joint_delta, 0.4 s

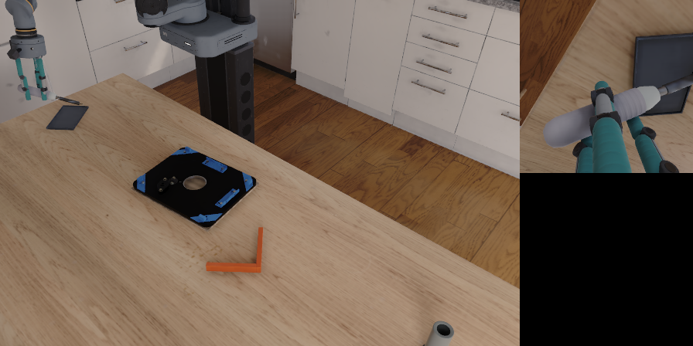R joints -1 32 44 96 9 41 45, 620 -169 843, 19 11 -97, -96 22 -17, 45. Torso joints 728. Base. Camera 1112 1354 1651, -56 -53 -64, -68 73 0

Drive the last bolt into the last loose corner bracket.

R459499388602588513345486 B500500500
